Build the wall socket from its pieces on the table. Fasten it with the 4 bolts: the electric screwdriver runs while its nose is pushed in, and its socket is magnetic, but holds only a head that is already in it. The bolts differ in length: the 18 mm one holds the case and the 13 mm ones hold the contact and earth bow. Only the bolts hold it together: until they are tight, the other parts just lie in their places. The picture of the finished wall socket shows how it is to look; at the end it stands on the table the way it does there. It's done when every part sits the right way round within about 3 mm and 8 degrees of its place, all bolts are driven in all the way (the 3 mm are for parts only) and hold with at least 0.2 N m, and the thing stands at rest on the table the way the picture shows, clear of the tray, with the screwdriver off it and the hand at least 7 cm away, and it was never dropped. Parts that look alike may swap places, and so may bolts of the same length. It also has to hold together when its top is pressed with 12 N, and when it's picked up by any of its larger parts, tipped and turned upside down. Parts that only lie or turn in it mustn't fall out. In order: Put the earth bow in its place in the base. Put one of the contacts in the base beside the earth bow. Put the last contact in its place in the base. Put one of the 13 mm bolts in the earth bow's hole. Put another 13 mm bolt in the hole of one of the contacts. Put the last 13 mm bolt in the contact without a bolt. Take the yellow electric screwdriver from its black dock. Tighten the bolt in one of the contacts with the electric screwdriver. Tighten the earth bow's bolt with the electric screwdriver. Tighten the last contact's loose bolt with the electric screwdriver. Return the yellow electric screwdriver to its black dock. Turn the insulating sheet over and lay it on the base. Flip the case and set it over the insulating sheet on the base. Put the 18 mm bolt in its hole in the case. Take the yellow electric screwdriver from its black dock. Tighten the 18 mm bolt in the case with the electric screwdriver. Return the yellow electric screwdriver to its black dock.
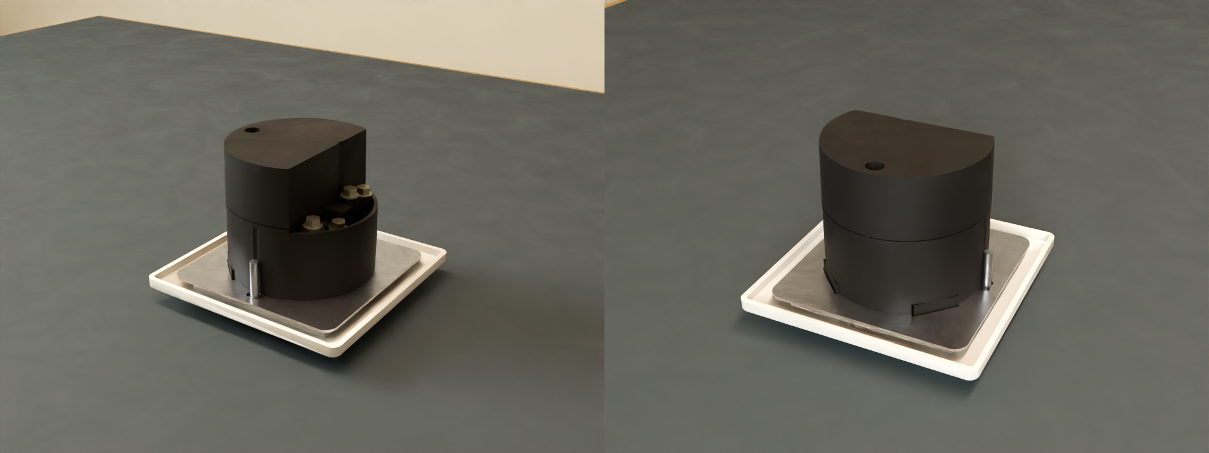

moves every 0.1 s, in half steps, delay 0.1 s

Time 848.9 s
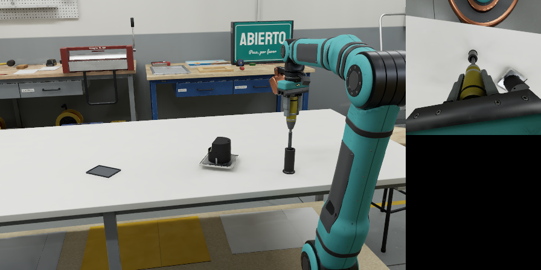C518 R576595589500600501413500451037

R504590497
R502580497
R500562496
R501542498
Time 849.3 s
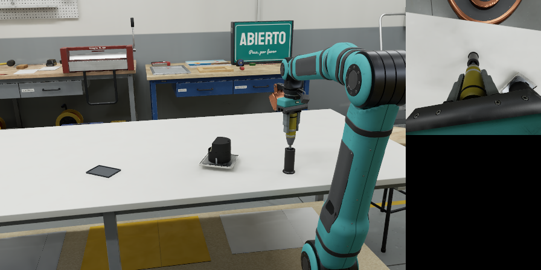C518 R576611589500600501413500451037

R502526501
R503514499
R501506498
hold
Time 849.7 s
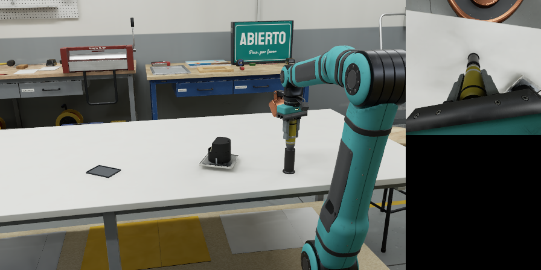C518 R576616589500600501413500451037

hold
R501498498
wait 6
R501500498500500500520
hold
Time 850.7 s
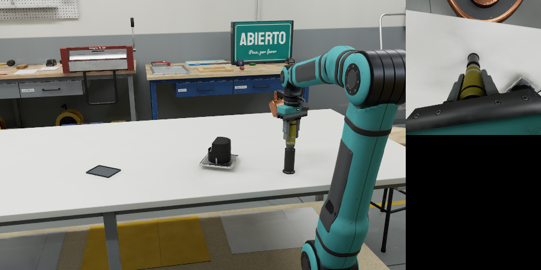C518 R576616589499600501413500451037

hold
hold
hold
R499490497
R497478496
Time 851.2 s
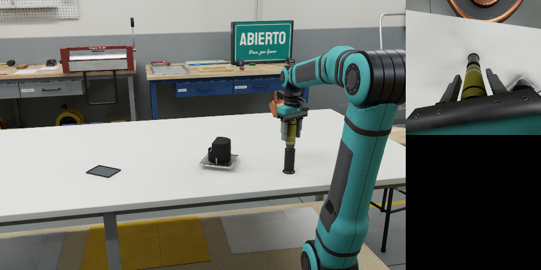C518 R577616589499600501413500451057

R497456496
R499436497
R501422498
R504418500
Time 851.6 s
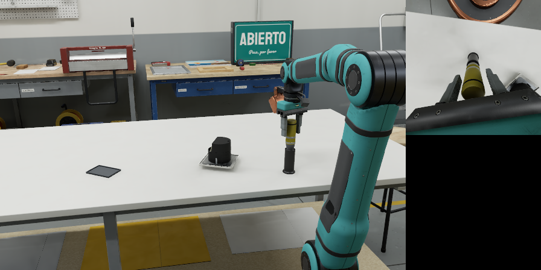C518 R576611588500600501413500451057

R504430500
R503448499
R500468500
hold
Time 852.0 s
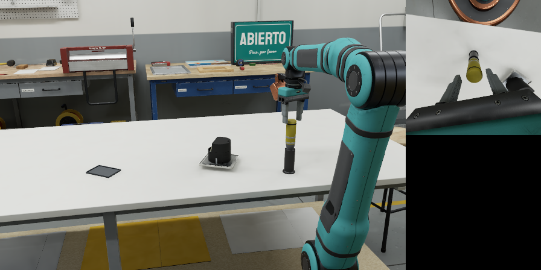C518 R577599589499600501413500451057

hold
R501498498
hold
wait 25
E508488
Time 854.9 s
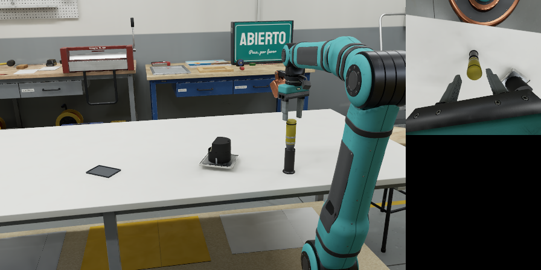C518 R577597589500600501413500451057

E527462
E551428
E573398
E584382
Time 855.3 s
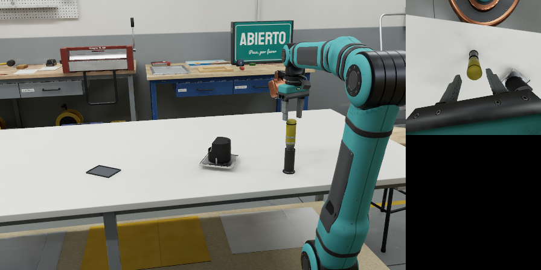C518 R577597589500600501413500451057

E582386
E565408
E541443
hold
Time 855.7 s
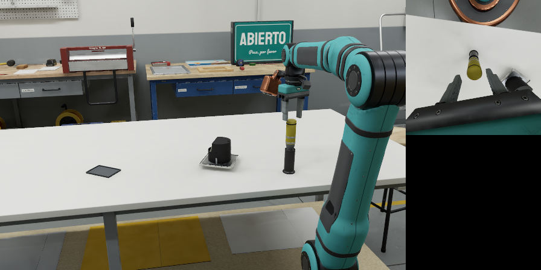C518 R577597589500600501413500451057

hold
hold
hold
hold
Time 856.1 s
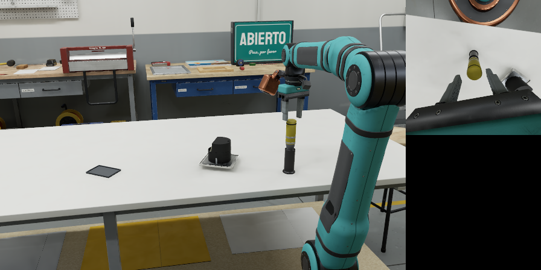C518 R577597589500600501413500451057

hold
hold
hold
hold
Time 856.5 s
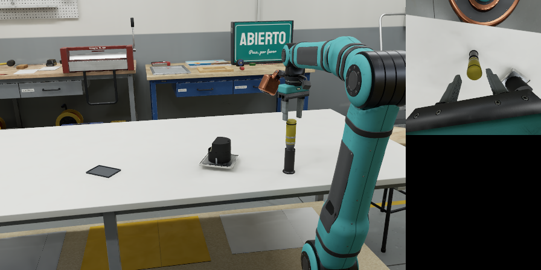C518 R577597589500600501413500451057

hold
hold
hold
hold
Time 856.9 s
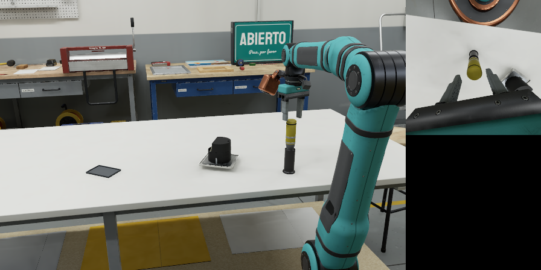C518 R577597589500600501413500451057

done
